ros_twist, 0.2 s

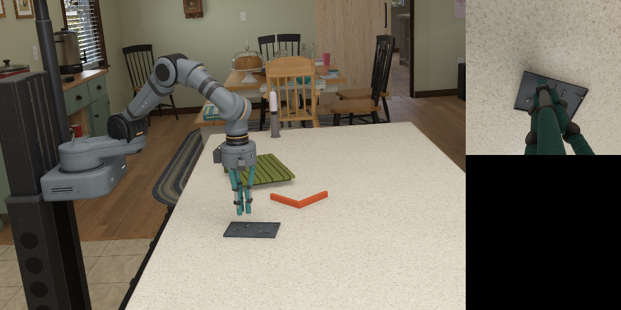R 580 -165 51, 0 0 -100, 62 79 0, 15. Base. Camera 714 -1645 631, -10 96 -27, 99 8 -8

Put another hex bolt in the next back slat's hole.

twist: {linear: {x: 0.007, y: -0.013, z: -0.011}, angular: {x: 0.00, y: 0.00, z: 0.13}}
gripper: {position: 0.018}
cmd_vel: {linear: {x: 0.000, y: 0.000}, angular: {z: 0.00}}
